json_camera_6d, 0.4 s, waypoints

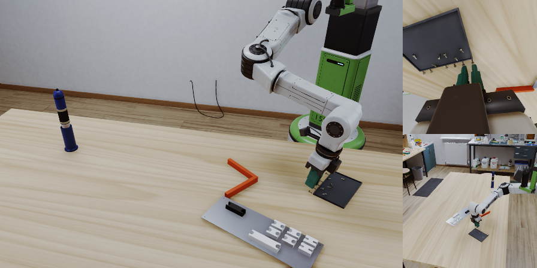R 337 144 1058, -12 76 63, -71 38 -59, 11. Base. Camera 721, 0 -85 -53
{"arm": {"position": [0.337, 0.144, 1.058], "rotation": [0.692, 0.523, -0.497, -0.711, 0.379, -0.592], "gripper": 0.011}, "base": [0.000, 0.000, 0.000]}

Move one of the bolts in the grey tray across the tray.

{"arm": {"position": [0.386, 0.134, 1.065], "rotation": [0.377, 0.693, -0.614, -0.922, 0.220, -0.317], "gripper": 0.011}, "base": [0.000, 0.000, 0.000]}
